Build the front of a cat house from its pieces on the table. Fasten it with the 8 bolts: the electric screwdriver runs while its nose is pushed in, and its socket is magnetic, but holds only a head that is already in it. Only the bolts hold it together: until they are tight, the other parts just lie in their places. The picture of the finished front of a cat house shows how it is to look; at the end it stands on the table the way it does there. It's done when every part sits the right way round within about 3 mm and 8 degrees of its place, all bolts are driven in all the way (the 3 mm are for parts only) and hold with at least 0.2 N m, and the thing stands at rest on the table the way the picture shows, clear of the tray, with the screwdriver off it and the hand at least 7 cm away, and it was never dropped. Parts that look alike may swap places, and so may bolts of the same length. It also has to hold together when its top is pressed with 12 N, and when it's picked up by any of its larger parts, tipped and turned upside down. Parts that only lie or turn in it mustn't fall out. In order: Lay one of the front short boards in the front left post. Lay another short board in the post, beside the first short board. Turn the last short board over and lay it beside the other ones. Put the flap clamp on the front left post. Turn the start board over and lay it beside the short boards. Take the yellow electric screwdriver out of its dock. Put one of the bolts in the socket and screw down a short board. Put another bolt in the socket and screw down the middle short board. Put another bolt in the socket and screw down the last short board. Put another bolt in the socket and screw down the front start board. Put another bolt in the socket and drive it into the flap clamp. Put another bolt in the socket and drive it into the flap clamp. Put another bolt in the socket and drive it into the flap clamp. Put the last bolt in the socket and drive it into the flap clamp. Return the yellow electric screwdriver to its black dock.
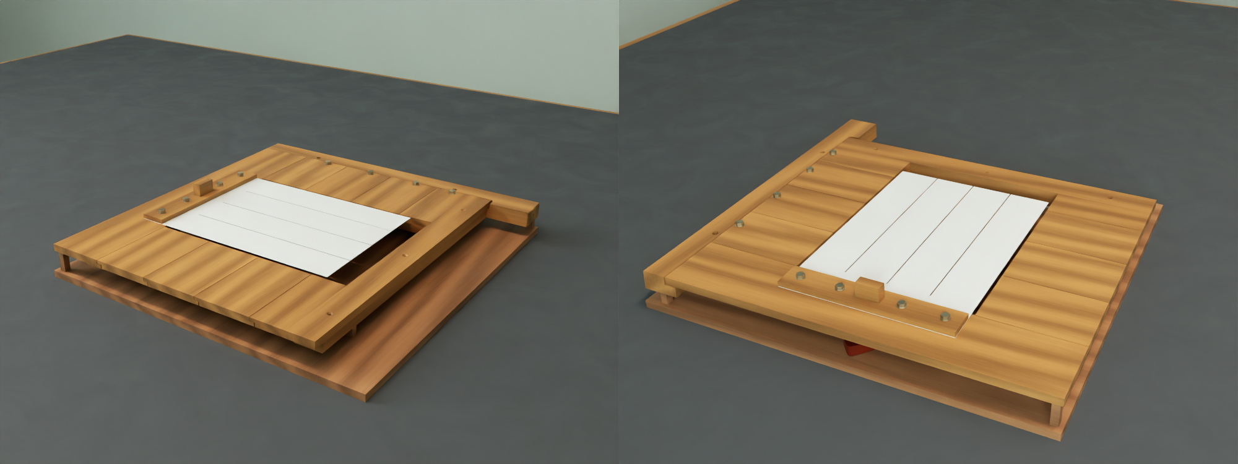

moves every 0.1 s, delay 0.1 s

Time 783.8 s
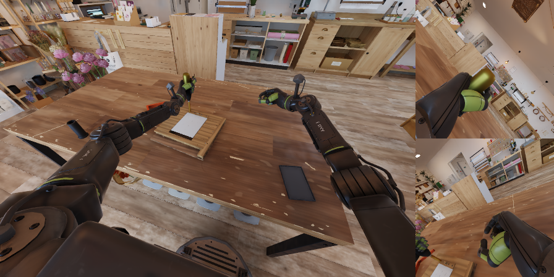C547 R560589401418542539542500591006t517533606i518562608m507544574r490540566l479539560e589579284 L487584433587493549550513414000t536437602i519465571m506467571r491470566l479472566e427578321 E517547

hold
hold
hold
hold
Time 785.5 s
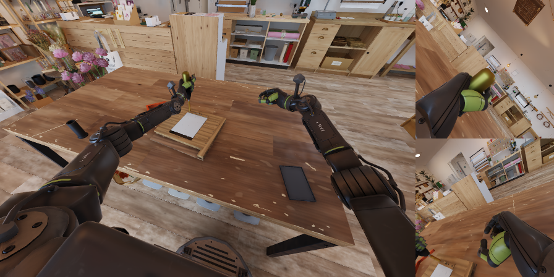C548 R560589401418542538542500591006t517533606i518562608m507544574r490540566l479539560e589579283 L486582433584492553554513417000t536437602i519465571m505467571r491470566l479472566e427580320 E517547

hold
hold
Le508514497
Lm500488487
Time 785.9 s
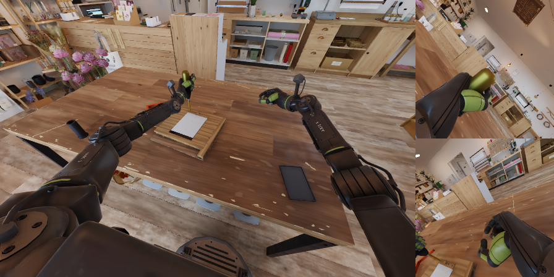C548 R560589401418542538542500591006t517533606i518562608m507544574r490540566l479539560e589579284 L486581433584492553554513417000t536437602i519465571m505467571r491470566l479472566e427579320 E517547

hold
hold
hold
L501497498
Rt499489500i499510499 L502494498
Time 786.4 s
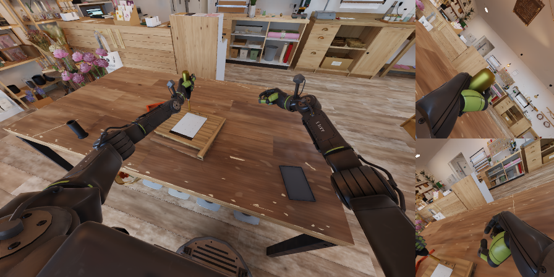C548 R560589401418542538542500591006t517533606i518562608m507544574r490540566l479539560e589579284 L486581433584492553554513417000t536437602i519465571m505466572r491470566l479472566e428583319 E517547

Rt498484503i498517501 L503488498
L504477498500501501500m500489485
Rt499491502 L506464497i502491485
Rt500496500 L506455497501501501500e494478507
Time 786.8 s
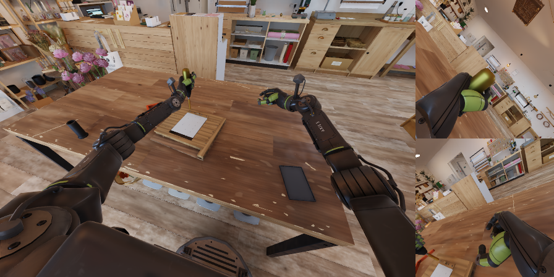C548 R560589401418542538542500591027t516519608i516577609m506544574r490540566l479539560e589579284 L487577433585492553553513416000t536437602i519465571m505466572r491470566l479472566e428583319 E517547

L503453498
L497461499499499501500
L494476498
L495489498499499501500
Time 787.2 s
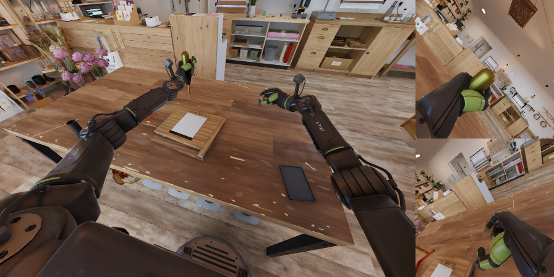C548 R560589401418542539542500591032t516515608i516579609m506544574r490540566l479539560e589579284 L488560433585492552553514416000t536437602i520465571m505466572r491470566l479472566e423571322 E517547

L498495499
Lm500489484
hold
hold
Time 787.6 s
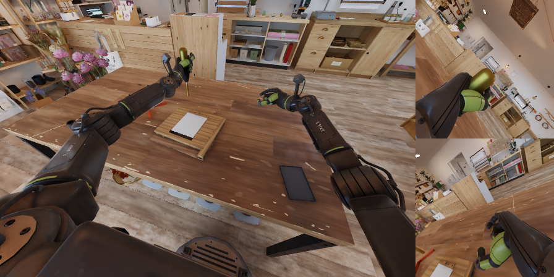C548 R560589401418542538542500591032t516515608i516579609m506544574r490540566l479539560e589579284 L486557433584493553554513417000t536437602i520465571m505466572r491470566l479472566e421568322 E517547

Li501491486r499486488
hold
hold
hold
hold
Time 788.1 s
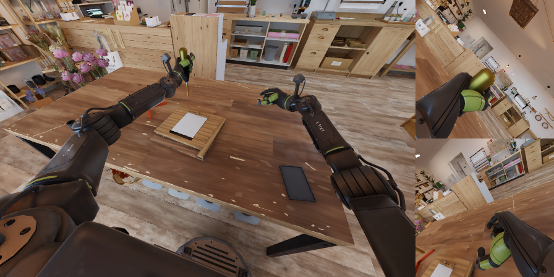C548 R560589401418542538542500591032t516515608i516579609m506544574r490540566l479539560e589579284 L486557433584492553554513417000t536437602i520465571m506467571r491470566l479472566e421568322 E517547

hold
hold
hold
hold
hold
Lr498487487
hold
hold
Lm499488486
hold
hold
hold
hold
hold
hold
Lm500488486
hold
hold
hold
hold
Lm500488487
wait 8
Lm500489485
hold
hold
hold
hold
hold
hold
hold
Lm500489484
hold
Lr499486488
B500503500
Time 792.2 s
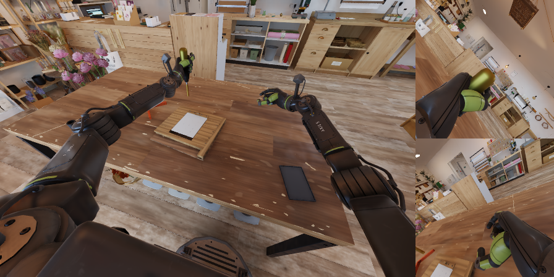C548 R560589401418542538542500591032t516515608i516579609m506544574r490540566l479539560e589579284 L486557433584493553554513417000t536437602i520465571m505466572r491470566l479472566e421568322 E517547

B500509500
Li502491485 B500515500
B500520500
B500526500
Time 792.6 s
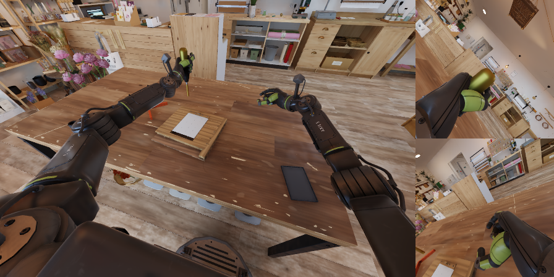C547 R560589401418542539542500591032t516515608i516579609m506544574r490540566l479539560e588579284 L486557433584493553554513417000t536437602i520465571m506467571r491470566l479472566e420569322 E517547

B500532500
B500537500
Lm499488486 B499541500
B499545501
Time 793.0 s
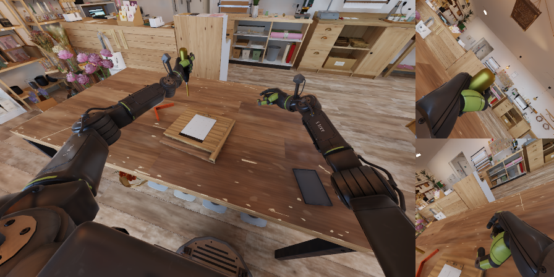C547 R560589401418542539542500591032t516515608i516579609m506544574r490540566l479539560e589579284 L486557433584493553554513417000t536437602i520465571m506467571r491470566l479472566e421569322 E517547

B500550501
Lr498487487 B500554500
B500557500
B500560500
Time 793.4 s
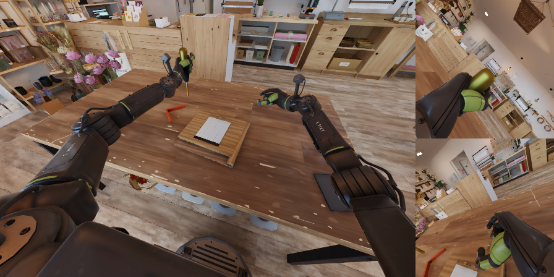C547 R560589401418542539542500591032t516515608i516579609m506544574r490540566l479539560e589579284 L486557433584493553554513417000t536437602i520465571m505467571r491470566l479472566e421568322 E517547

B500563500
B500564500
B500566501
B500568501
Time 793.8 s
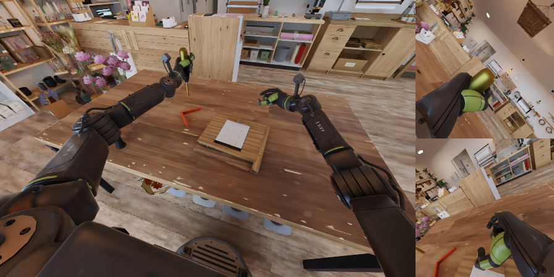C548 R560589401418542538542500591032t516515608i516579609m506544574r490540566l479539560e589579284 L486557433584493553554513417000t536437602i520465571m505467571r491470566l479472566e421568322 E517547

B499568500
Li501491485 B499568500
Lm500488487 B500568500
B500567500
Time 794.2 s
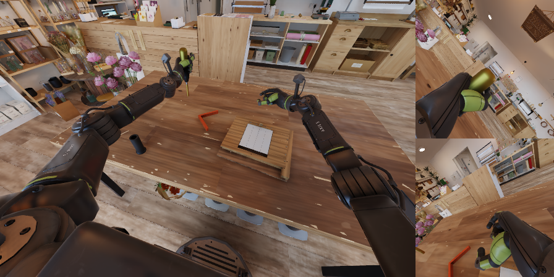C548 R560589401418542538542500591032t516515608i516579609m506544574r490540566l479539560e589579284 L486557433584493553554513417000t536437602i520465571m505467571r491470566l479472566e421568321 E517547

B500566500
B500564501
B500561501
B499558500
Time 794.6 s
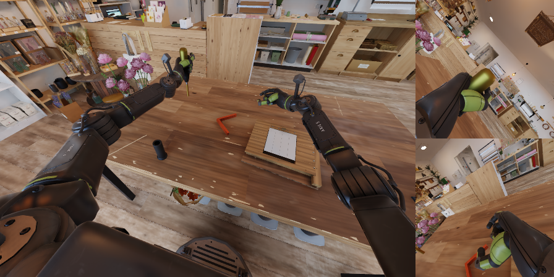C548 R560589401418542538542500591032t516515608i516579609m506544574r490540566l479539560e590579284 L486557433584492553554513417000t536437602i520465571m505467571r491470566l479472566e422568321 E517547

B500555500
B500551500
B500547500
B500543500
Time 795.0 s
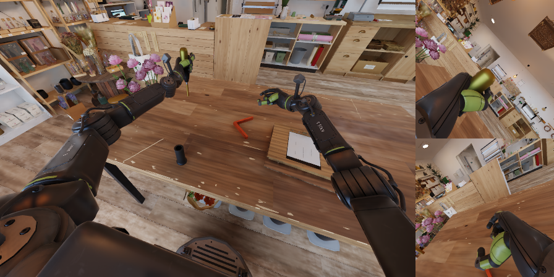C548 R560589401418542539542500591032t516515608i516579609m506544574r490540566l479539560e590579284 L487557433584492553554513417000t536437602i520465571m506467570r491470566l479472566e422568322 E517547

Lm500487488 B500539500
B500534500
B500528500
B500522501
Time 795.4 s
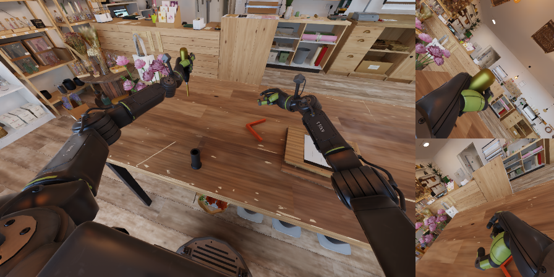C548 R561589401418542538542500591032t516515608i516579609m506544574r490540566l479539560e590579283 L487557433584492553554513417000t536437602i520465571m506467570r491470566l479472566e422568321 E517547

B500517500
B500511500
B500506500
hold
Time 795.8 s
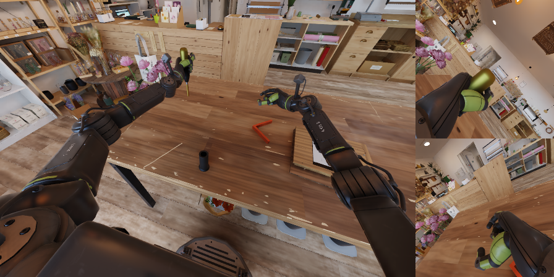C548 R561589401418542539542500591032t516515608i516579609m506544574r490540566l479539560e590579283 L487557433584492553554513417000t536437602i520465571m506467570r491470566l479472566e422568321 E517547

hold
Lm499487489
hold
hold
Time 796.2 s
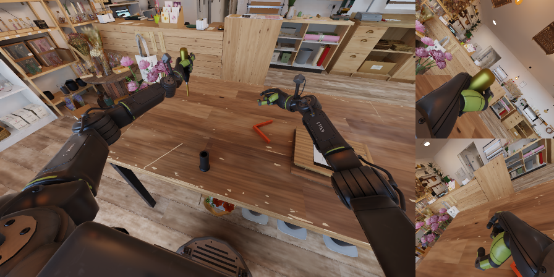C547 R560589401418542539542500591032t516515608i516579609m506544574r490540566l479539560e589579284 L487557433584493553554513417000t536437602i520465571m506467571r491470566l479472566e421568322 E517547

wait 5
Lm500487489
hold
hold
hold
hold
L501498495
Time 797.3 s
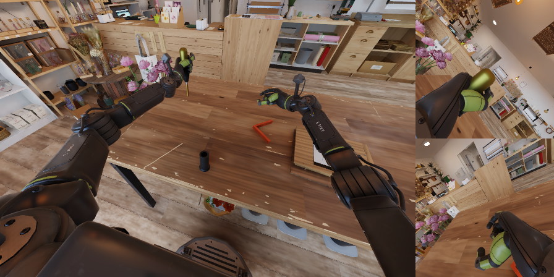C548 R560589401418542538542500591032t516515608i516579609m506544574r490540566l479539560e589579284 L486557433584493553554513417000t536437602i520465571m505467571r491470566l479472566e421568322 E517547

L502498490501501501500
L503498481504503501500
L506499468507506502500
L508499457509508502500
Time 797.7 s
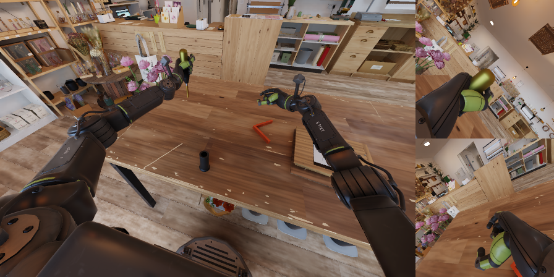C548 R560589401418542538542500591032t516515608i516579609m506544574r490540566l479539560e589579284 L487558427586491550551517416000t536437602i520465571m505467571r491470566l479472566e419570320 E517547

L509498452510509501500
L510498450510511500500
L510499450509513500500e485522481
L510500450508515501500e483512483
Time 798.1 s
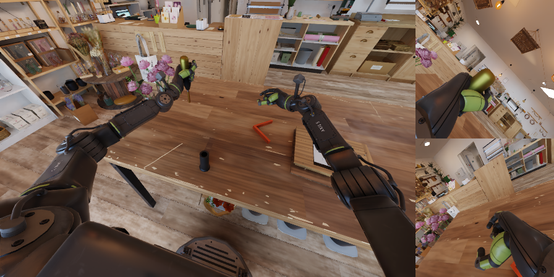C547 R560589401418542538542500591032t516515608i516579609m506544574r490540566l479539560e589579284 L491558407592485536539529413000t536437602i520465571m505467571r491470566l479472566e410579312 E517547

L510499450508517501500
L510499449506518501500
L511499450505519501500
L510499452503519501500r499486487
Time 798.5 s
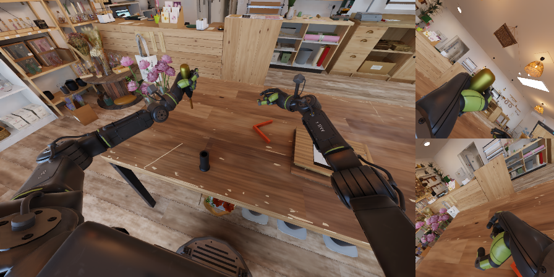C547 R560589401418542538542500591032t516515608i516579609m506544574r490540566l479539560e589579284 L495558386598483513518538409000t536437602i520465571m505467571r491470566l479472566e401581305 E517547

L510499453502519502500
L509499454501520503500
L509499456499520503500
L509499458498519504500l500490480
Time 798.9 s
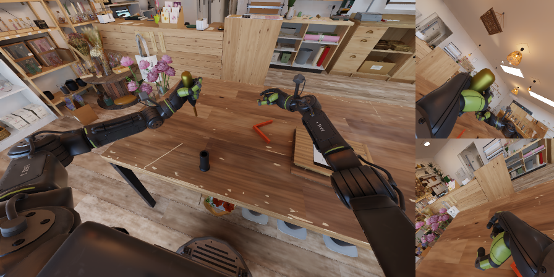C547 R560589401418542539542500591032t516515608i516579609m506544574r490540566l479539560e589579284 L499559366598485486493540409000t536437602i520465571m506467571r491470566l479472566e394572303 E517547

L509499460498518504500
L509498460497518505500
L509498460496519506500
L509498462495519506500
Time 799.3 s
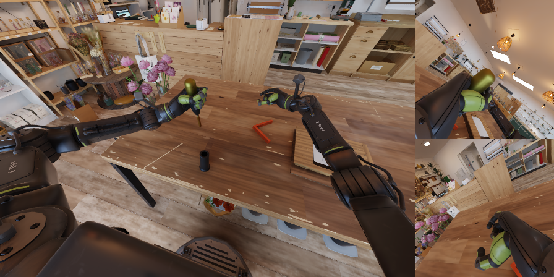C547 R560589401418542539542500591032t516515608i516579609m506544574r490540566l479539560e589579284 L502559348591488461467534412000t536437602i520465571m506467571r491470566l479472566e391566302 E517547

L509499463495518506500
L509499464495517507500
L509499465494516507500
L508501469495514507500
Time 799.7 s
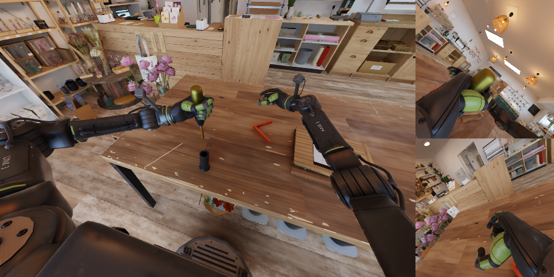C547 R560589401418542539542500591032t516515608i516579609m506544574r490540566l479539560e589579284 L505559332580491440443523421000t536437602i520465571m506467571r491470566l479472566e391561302 E517547

L506504474496512506500
L505505482497508505500
L503505490499504503500
L501503496501502501500
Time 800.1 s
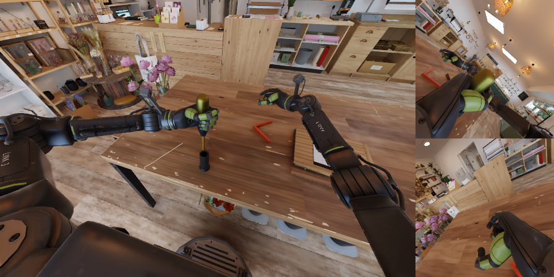C547 R560589401418542539542500591032t516515608i516579609m506544574r490540566l479539560e589579284 L507561322571491430431514429000t536437602i520465571m506467571r491470566l479472566e392558304 E517547

Lr498487487
hold
hold
hold
L501498498
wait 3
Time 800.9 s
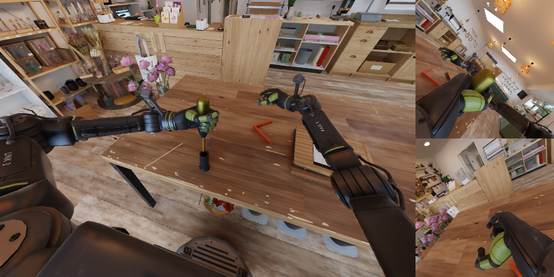C547 R560589401418542539542500591032t516515608i516579609m506544574r490540566l479539560e589579284 L507562322570492429430514430000t536437602i520465571m506467571r491470566l479472566e392558304 E517547

hold
Li501492484
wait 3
L501501499
L501506499
L502511499
L502514499
L501515499
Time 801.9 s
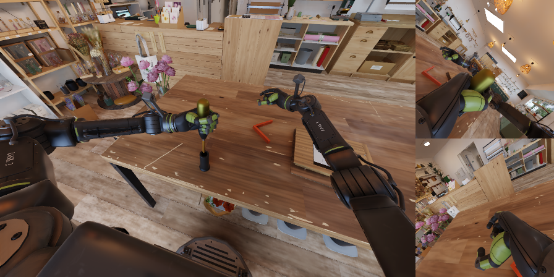C547 R560589401418542539542500591032t516515608i516579609m506544574r490540566l479539560e589579284 L507565322570492429430514430000t536437602i520465571m506467571r491470566l479472566e392560304 E517547

L501515500
L501516499
L502519499
L501520499
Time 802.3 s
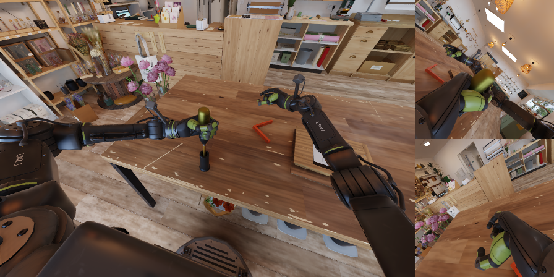C547 R560589401418542539542500591032t516515608i516579609m506544574r490540566l479539560e589579284 L507573323570492429430514430000t536437602i520465571m506467571r491470566l479472566e394563305 E517547

L501520499
L501520498
L501519498
L500515499
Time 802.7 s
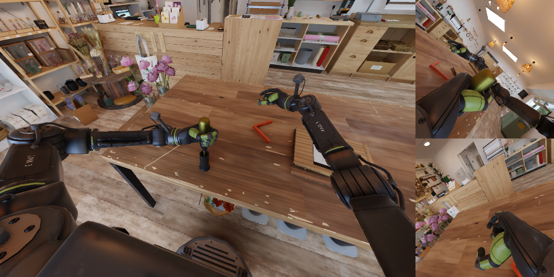C547 R560589401418542539542500591032t516515608i516579609m506544574r490540566l479539560e589579284 L508582323570491429430514430000t536437602i520465571m506467571r491470566l479472566e396567306 E517547

L501510499
L501507498
L501505498
L500504499
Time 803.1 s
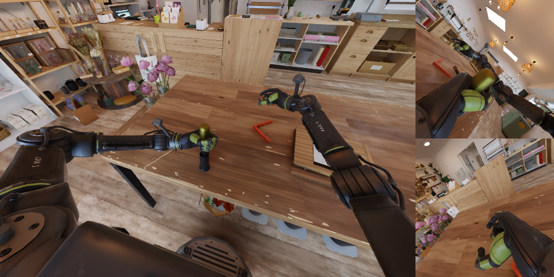C547 R560589401418542539542500591032t516515608i516579609m506544574r490540566l479539560e589579284 L508588323570491429430514430000t536437602i520465571m506467571r491470566l479472566e397570306 E517547

L500504499
L501503499
hold
hold
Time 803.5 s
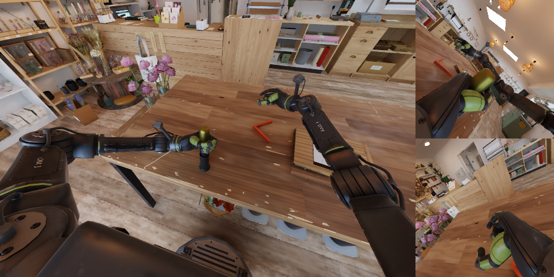C547 R560589401418542539542500591032t516515608i516579609m506544574r490540566l479539560e589579284 L507590323570492429430514430000t536437602i520465571m506467571r491470566l479472566e397571307 E517547

hold
hold
L501500500i501495494m500497497r500496496l499493490e500511496
Lt498502503i501498501m500497499
Lt497516514i501497525m500496511r499497503l499493492
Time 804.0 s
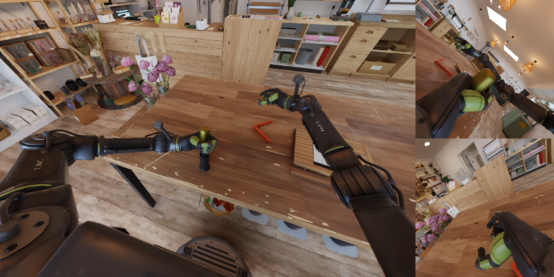C547 R560589401418542539542500591032t516515608i516579609m506544574r490540566l479539560e589579285 L508590323570492429430513429000t536437602i520464573m506467572r491470567l478471567e397572306 E517547

L501499500501501499500t491543524i502473549m499473542r498488532l500496509
Lt486558519i502443549m499446551r496461552l497478534
Lt484552507i501439527m499438538r497428546l493442538
L502498498t487535497i500458502m499453511r498436521l493437524
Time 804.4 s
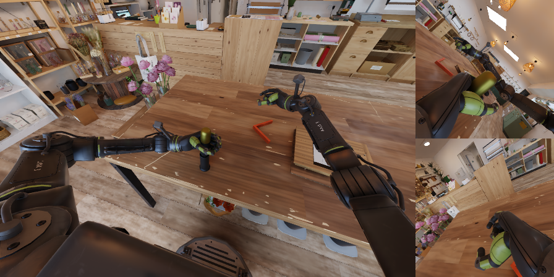C547 R560589401418542539542500591032t516515608i516579609m506544574r490540566l479539560e589579284 L507591323570492429430514430044t526486628i522424627m504430622r489447613l476459594e397573305 E517547

Lt492519495i499482496m500478500l497453501
Li499492498m500490499r500488497l502481494
Lt498504499i500494498l502491495
L501499499l501494497
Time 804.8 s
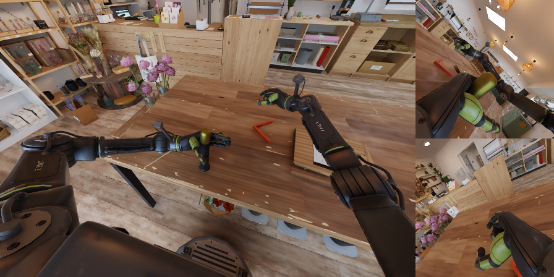C547 R560589401418542539542500591032t516515608i516579609m506544574r490540566l479539560e589579284 L507590323570492429430514430096t515512623i521396625m504395626r487394622l472401605e397573305 E517547

L499499501
L496499503
L492500507
L489501511
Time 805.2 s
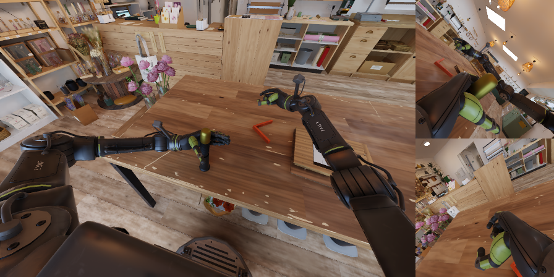C547 R560589401418542539542500591032t516515608i516579609m506544574r490540566l479539560e589579284 L506590324570492429430514430096t515512623i521394624m504394626r487393621l472397603e397573305 E517547

L484501516
L481501519
L479501521
L479501520
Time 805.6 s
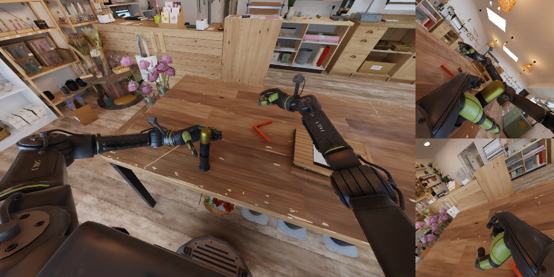C547 R560589401418542539542500591032t516515608i516579609m506544574r490540566l479539560e589579284 L499591332570492429430514430096t515512623i521394624m504394626r487393621l472397603e396572305 E517547

L482501518
L485501515
L490500510
L494499505
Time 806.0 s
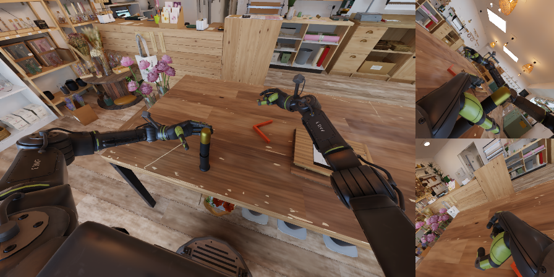C547 R560589401418542539542500591032t516515608i516579609m506544574r490540566l479539560e589579284 L491592340570492429430514430096t515512623i521394624m504394626r487393621l472397603e396571305 E517547

L498499502
hold
hold
hold
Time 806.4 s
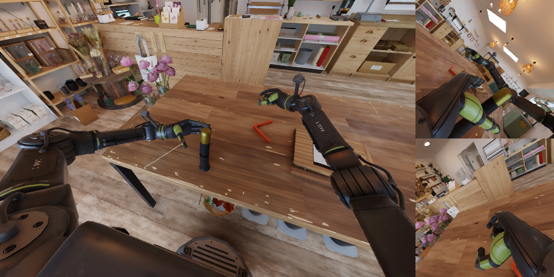C547 R560589401418542539542500591032t516515608i516579609m506544574r490540566l479539560e589579284 L490592341570492429430514430096t515512623i521394624m504394626r487393621l472397603e397571306 E517547

hold
hold
hold
hold
